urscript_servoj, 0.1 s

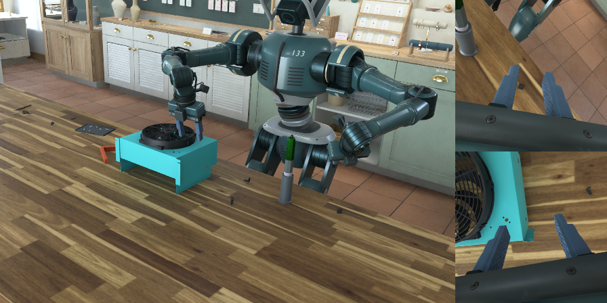R joints 88 20 -85 71 -83 104 -134, 501 -102 214, -26 -3 -97, -11 99 0, 60. L joints 80 68 -88 86 -55 114 -114, 336 357 207, -65 -39 -65, -62 77 15, 32. Torso joints 393. Base. Camera 1637 850 770, -76 -53 -38, -59 80 5
servoj([1.5309, 0.3465, -1.4786, 1.2322, -1.4434, 1.8185, -2.3404]) # right
rq_move(115) # right
servoj([1.3964, 1.1890, -1.5441, 1.4957, -0.9548, 1.9839, -1.9822]) # left
rq_move(181) # left
set_torso([0.393])
set_base([0.000, 0.000, 0.0000])

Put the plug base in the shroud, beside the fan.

servoj([1.5787, 0.3469, -1.5180, 1.2310, -1.3932, 1.8124, -2.3395]) # right
servoj([1.3943, 1.1593, -1.6715, 1.4219, -0.9700, 1.9175, -2.1665]) # left
set_torso([0.380])
set_base([0.000, 0.000, -0.0001])
